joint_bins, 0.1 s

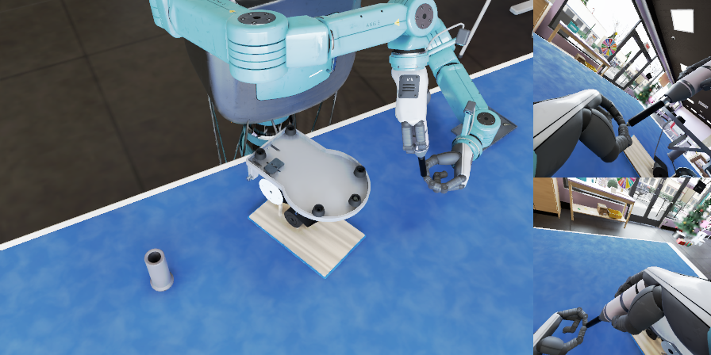R joints 114 -2 -95 93 76 -95 144, 478 80 263, 8 32 -94, 71 -68 -17, 27, tips 8 27 124, 25 69 125, 6 71 125. L joints 20 31 -19 86 120 -51 -2, 482 123 113, -22 -97 -7, -98 22 2, 0, tips 19 -41 106, 19 -54 108, 6 -45 63. Torso joints 270. Base. Camera 963 -477 980, -56 28 -78, 44 90 0

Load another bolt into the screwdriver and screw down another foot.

128 128 128 128 128 128 128 32 128 128 128 128 128 128 128 128 128 128 128 128 128 128 128 128 0 128 128 128 128 128 128 128 128 128 128 128 128 128
